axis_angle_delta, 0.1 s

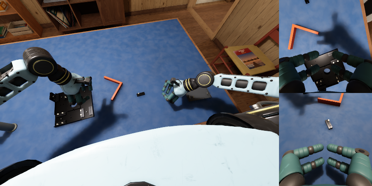R 339 -203 822, 19 64 -74, 95 -30 -1, 6, tips 19 -11 109, 19 11 109, -19 11 109, -19 -10 109. L 377 174 910, -7 -20 -98, -95 32 0, 26, tips 19 21 109, 19 -21 109, -19 -21 109, -19 21 109. Base. Camera 113 -14 1367, 43 -10 -90, -22 -97 0

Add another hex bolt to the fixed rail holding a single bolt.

right position: -2.7 -5.6 -1.6; rotation: -0.77 0.33 -0.54 21.2; gripper: 0.6; thumb: 0.0 0.0 0.0; index: 0.0 0.0 0.0; middle: 0.0 0.0 0.0; ring: 0.0 0.0 0.0
left position: 0.0 0.0 0.0; rotation: 0.14 -0.98 0.14 0.1; gripper: 2.6; thumb: 0.0 -0.1 0.0; index: 0.0 0.0 0.0; middle: 0.0 0.0 0.0; ring: 0.0 0.1 0.0
base: 0.0 0.0 0.0
